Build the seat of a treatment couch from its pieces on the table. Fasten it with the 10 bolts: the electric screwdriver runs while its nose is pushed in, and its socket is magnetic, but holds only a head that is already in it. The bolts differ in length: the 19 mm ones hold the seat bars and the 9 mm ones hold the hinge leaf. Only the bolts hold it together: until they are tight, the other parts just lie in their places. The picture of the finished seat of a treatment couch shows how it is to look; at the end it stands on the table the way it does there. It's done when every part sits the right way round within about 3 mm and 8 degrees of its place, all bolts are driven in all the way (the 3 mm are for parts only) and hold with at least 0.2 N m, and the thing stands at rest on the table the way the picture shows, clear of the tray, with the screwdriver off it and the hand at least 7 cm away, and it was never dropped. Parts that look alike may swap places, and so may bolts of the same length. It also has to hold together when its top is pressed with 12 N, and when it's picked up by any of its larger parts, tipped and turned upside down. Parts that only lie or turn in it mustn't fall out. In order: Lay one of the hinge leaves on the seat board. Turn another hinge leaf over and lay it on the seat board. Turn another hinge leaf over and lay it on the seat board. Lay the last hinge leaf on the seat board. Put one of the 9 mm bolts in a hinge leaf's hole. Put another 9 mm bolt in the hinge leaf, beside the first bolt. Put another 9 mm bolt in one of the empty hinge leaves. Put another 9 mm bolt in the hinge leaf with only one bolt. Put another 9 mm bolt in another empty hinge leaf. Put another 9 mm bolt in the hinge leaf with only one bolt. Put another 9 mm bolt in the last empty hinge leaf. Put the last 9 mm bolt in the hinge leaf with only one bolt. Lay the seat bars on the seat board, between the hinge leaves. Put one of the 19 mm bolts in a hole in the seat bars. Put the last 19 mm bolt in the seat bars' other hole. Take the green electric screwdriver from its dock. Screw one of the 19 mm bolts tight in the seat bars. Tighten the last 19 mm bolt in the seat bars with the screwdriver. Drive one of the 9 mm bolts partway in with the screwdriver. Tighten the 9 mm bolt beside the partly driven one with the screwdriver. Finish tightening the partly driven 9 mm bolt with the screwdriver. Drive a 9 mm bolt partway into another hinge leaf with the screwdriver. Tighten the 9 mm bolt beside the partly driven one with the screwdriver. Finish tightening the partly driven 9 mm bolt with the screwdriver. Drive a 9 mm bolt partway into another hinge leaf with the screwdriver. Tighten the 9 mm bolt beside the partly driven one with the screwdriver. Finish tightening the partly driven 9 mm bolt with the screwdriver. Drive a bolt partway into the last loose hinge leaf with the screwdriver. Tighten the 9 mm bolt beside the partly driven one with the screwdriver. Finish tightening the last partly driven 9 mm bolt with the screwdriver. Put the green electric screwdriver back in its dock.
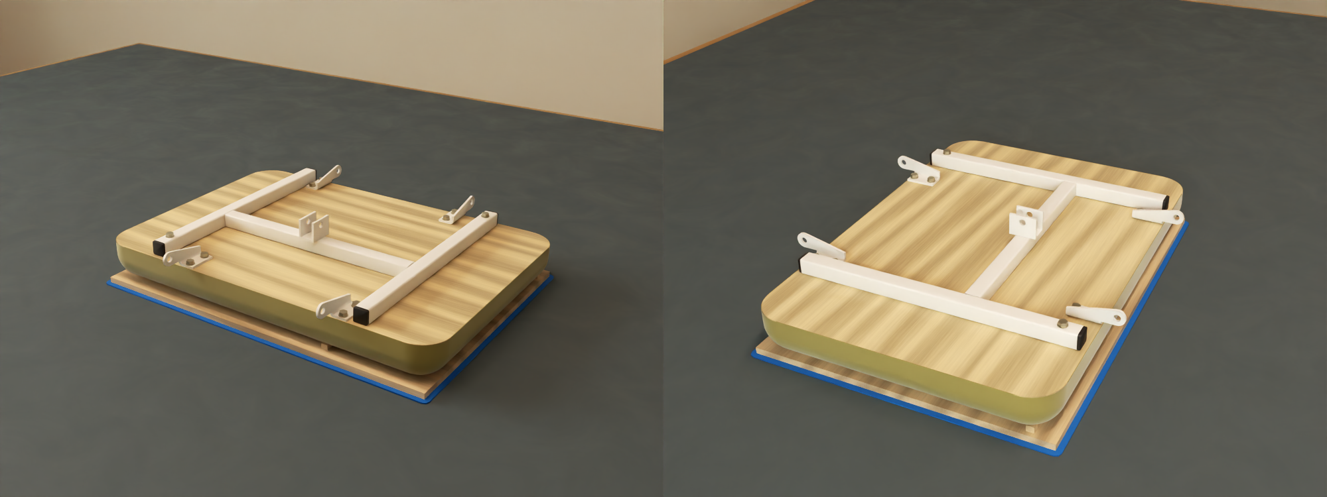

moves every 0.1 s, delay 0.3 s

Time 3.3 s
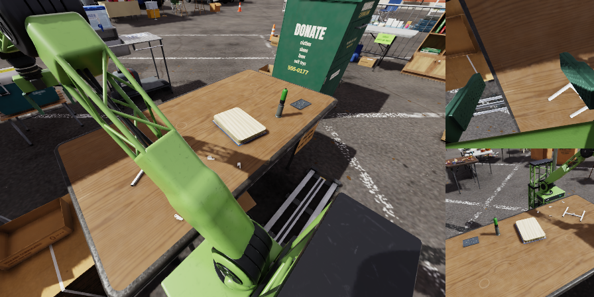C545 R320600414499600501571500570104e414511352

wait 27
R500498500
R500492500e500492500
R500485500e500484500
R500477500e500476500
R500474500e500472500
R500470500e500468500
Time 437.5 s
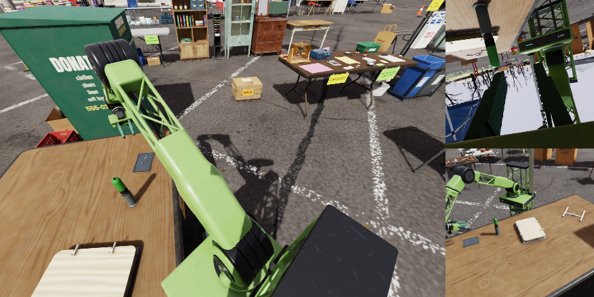C545 R381643414547541422586501552036e413548396

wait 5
R500501500
R500503500
R500509500
R500516500
R499526500
R499536499
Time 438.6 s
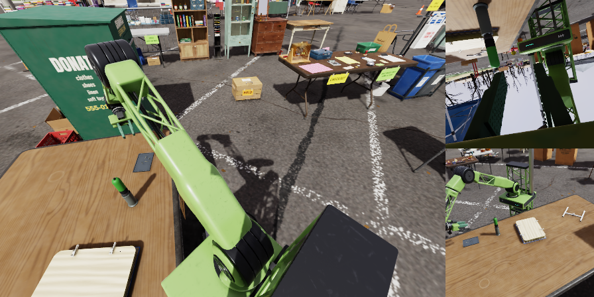C545 R381644414547541422586501552036e413549396

R499544499
R499547500
R499548500
R499547500
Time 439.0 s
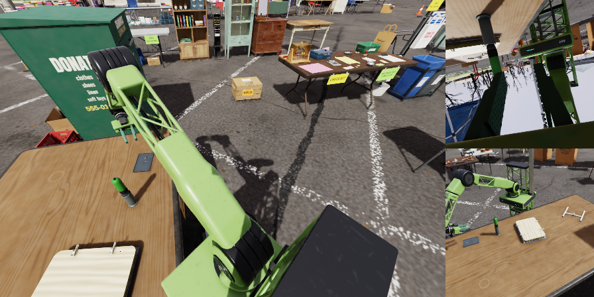C545 R381657414547541422586501552036e409558399

R499543499
R499539500501500500500
R499530500
R499521500
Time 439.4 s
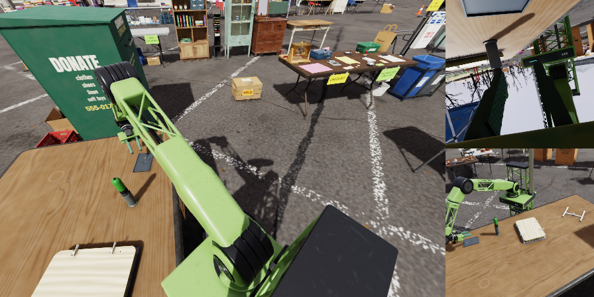C545 R380677414547541422586501552036e405571404

R500512499
R500506500
hold
hold
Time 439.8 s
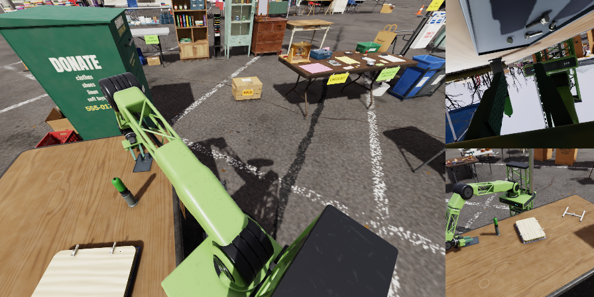C545 R380689414547541422586500552036e403578406

R500500500
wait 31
R499501500
R499503501500500500475
R498507502
R498510503
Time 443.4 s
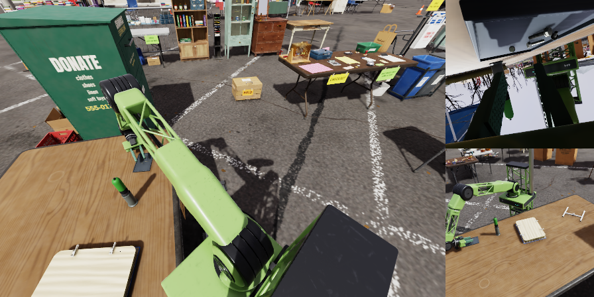C545 R380690414547542422586500552036e403579406

R498510502
R499509501
R500508500
R500507500
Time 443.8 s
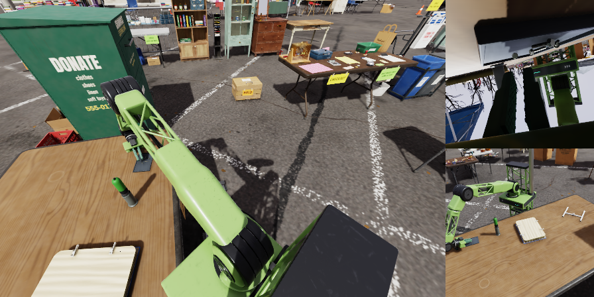C545 R379693415547542422586500552011e402582407

R501504499
R502502497
R502501497
R501501498
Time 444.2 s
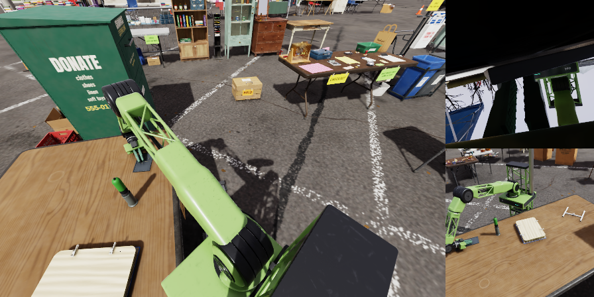C545 R379696415547542422586500552011e401584407

R501502499
hold
hold
hold
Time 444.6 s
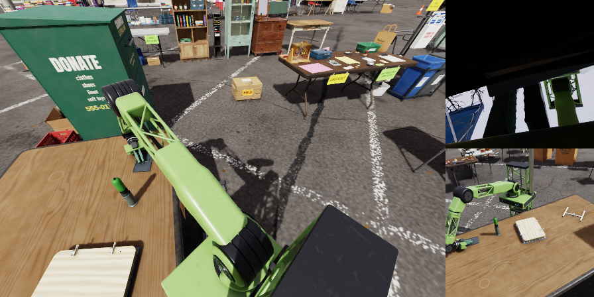C545 R380696414547542422586500552011e401584407

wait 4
R500502499500500500495
R500502499500500500495
R500502499500500500490
R500500500
R500501500
hold
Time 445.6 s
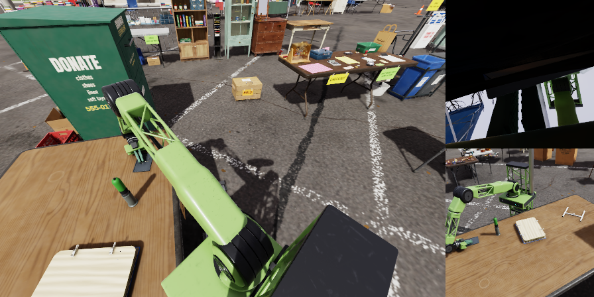C545 R380696414547541422586500552006e401584407

hold
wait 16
R501498500
R501495499
R499490498502501500500
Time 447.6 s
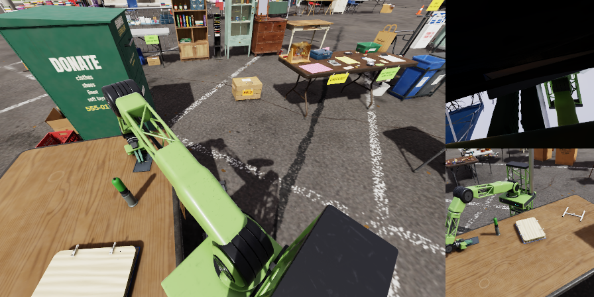C545 R380696414547541422586500552006e401584407

R497487496505502501500
R494486492510504503500
R491488487517507504500
R487490483524510505500
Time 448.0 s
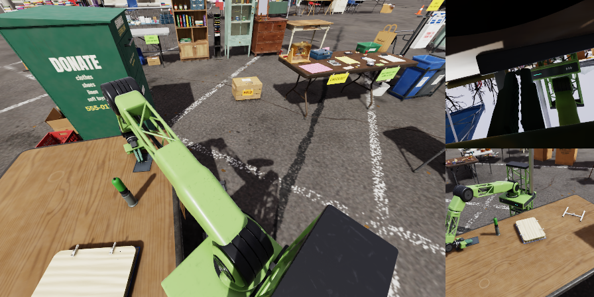C545 R379693413546544423586499551006e402579405

R485492481529512507500
R483493480531512508500
R483493481531512508500
R483493482530513507500
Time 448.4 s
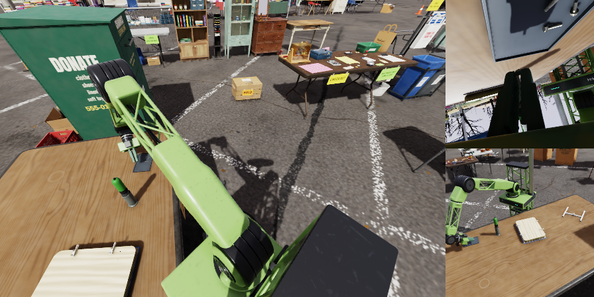C545 R374689406532570436593491537006e406556394

R484492483531513508500
R486491484530512507500
R487491485528511506500
R489493488523509505500
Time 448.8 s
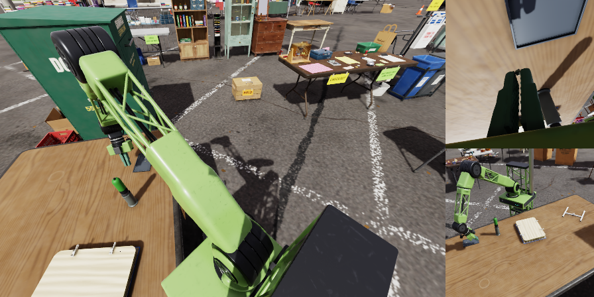C545 R367686397514594469598490515006e409532375

R491493489519508505500
R492494492516507504500
R494495493513505503500
R495496495510504502500
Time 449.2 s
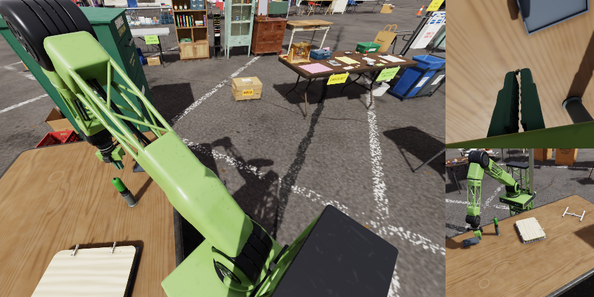C545 R363682392503600503600497498006e408520358

R497496496508503502500
R497498497505502501500
R499499499503501501500
R500500500
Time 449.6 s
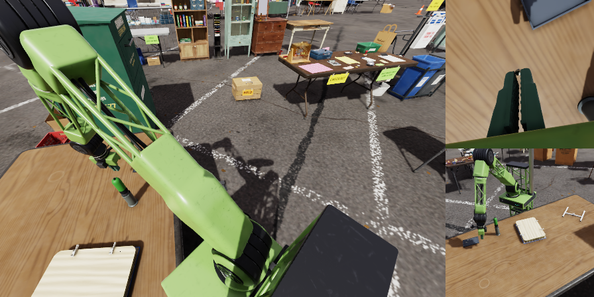C545 R361680389500598518600502491006e407517350

hold
hold
hold
hold
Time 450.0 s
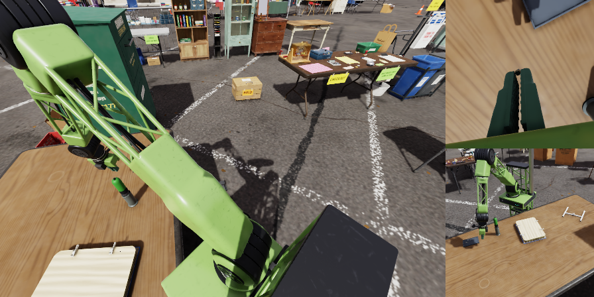C545 R360680389499598521600503491006e407516349

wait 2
B501499503
B503498509
B507496516
B509495522
B512493528
B515491534
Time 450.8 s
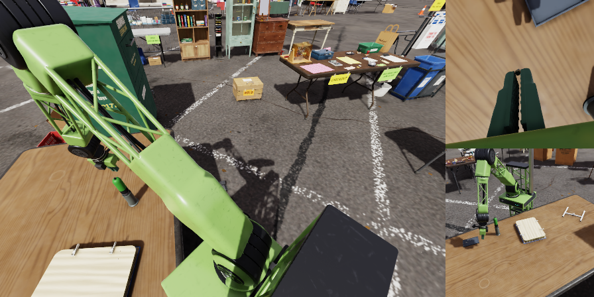C545 R360680389499598521600503491006e407516349

B518488540
B520485545
B522483551
B525481556
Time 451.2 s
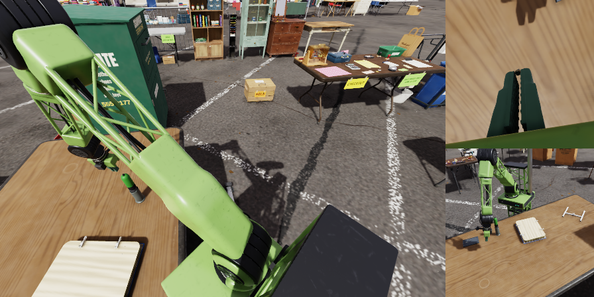C545 R360680389499598521600503491006e406516348

B527477561
B529472565
B531468569
B531464573
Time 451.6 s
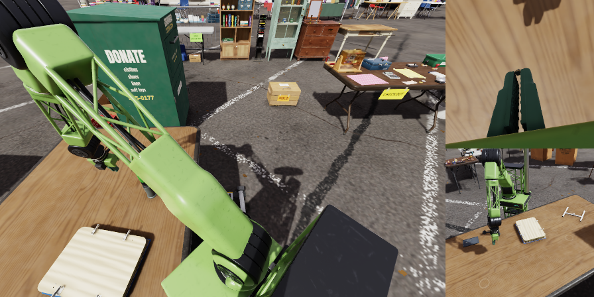C545 R360680389499598521600503491006e405516348

B531460577
B531456579
B530452581
B528448583
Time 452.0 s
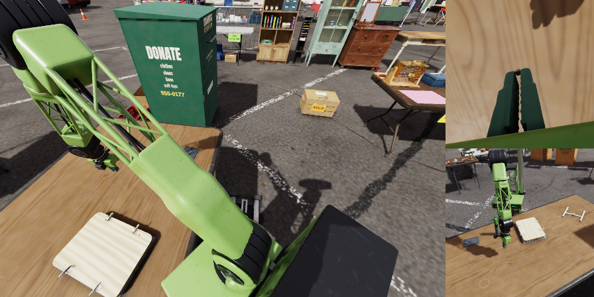C545 R360680389499598521600503491006e407516349

B525445585
B522442586
B518440587
B515439587
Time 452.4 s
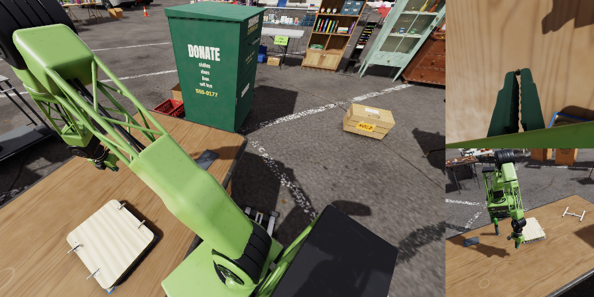C545 R360680389499598521600503491006e406516348

B511439586
B506440585
B502441584
B499443582
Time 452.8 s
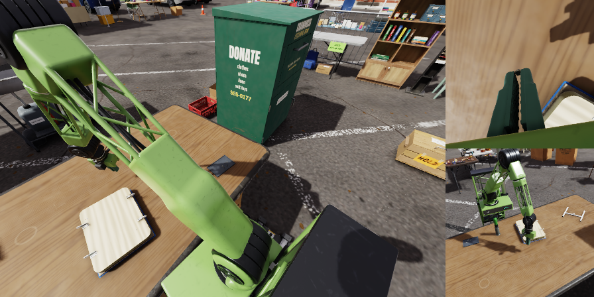C545 R360680389499598521600503491006e407516348

B496446579
B492450576
B490454573
B489457570
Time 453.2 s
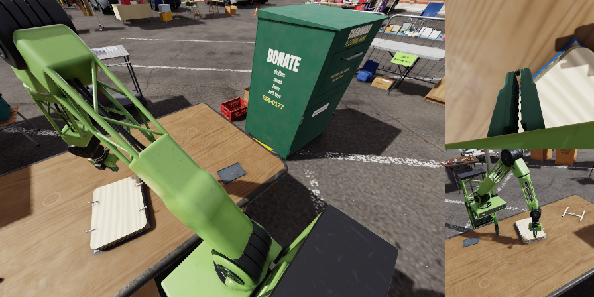C545 R360680389499598521600503491006e407516347

B488462565
B487466561
B487471556
B487474551
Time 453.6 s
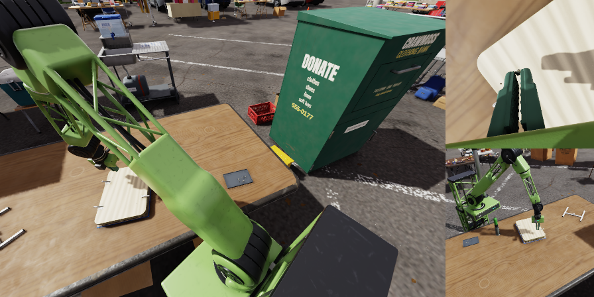C545 R360680389499598521600503491006e407516347

B488478546
B489482540
B491486534
B492488528
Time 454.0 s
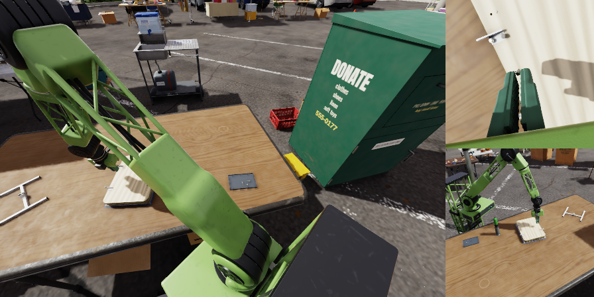C545 R360680389499598521600503491006e407516347

B493491522
B495494516
B498497510
hold
